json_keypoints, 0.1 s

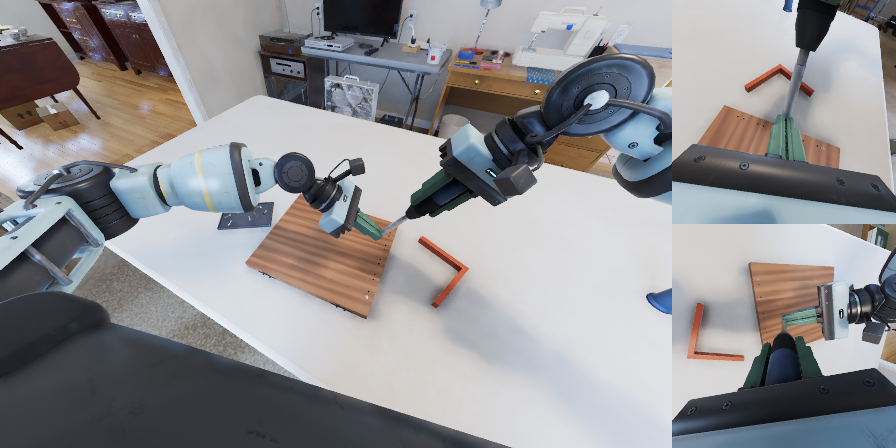R 508 -65 983, 1 50 -86, 0 86 50, 32. L 509 8 877, 0 -79 -61, -100 0 0, 1. Base. Head 14 50. Camera 206 19 1254, 62 16 -77, 24 -97 0
{"right": {"points": [507.4, -125.3, 1086.5, 508.1, -87.4, 969.7, 508.3, -42.6, 995.8]}, "left": {"points": [508.7, 102.9, 950.2, 498.0, 8.0, 876.7, 519.0, 8.0, 876.7]}, "base": [0.0, 0.0, 0.000], "head": [0.247, 0.874]}

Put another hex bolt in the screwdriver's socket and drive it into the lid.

{"right": {"points": [508.3, -121.9, 1083.7, 508.5, -70.5, 974.8, 508.6, -53.1, 984.8]}, "left": {"points": [509.0, 103.2, 950.9, 498.9, 8.1, 877.8, 518.9, 8.0, 877.8]}, "base": [0.0, 0.3, 0.000], "head": [0.249, 0.874]}
